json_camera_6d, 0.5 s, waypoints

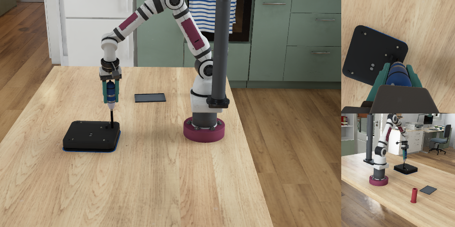R -235 -56 1912, -4 84 53, 97 -10 24, 33. Camera 893, 1 -91 -41
{"arm": {"position": [-0.235, -0.056, 1.912], "rotation": [-0.255, -0.526, 0.812, 0.966, -0.099, 0.239], "gripper": 0.033}}

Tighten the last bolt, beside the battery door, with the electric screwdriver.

{"arm": {"position": [-0.234, -0.060, 1.910], "rotation": [-0.254, -0.524, 0.813, 0.966, -0.096, 0.240], "gripper": 0.000}}
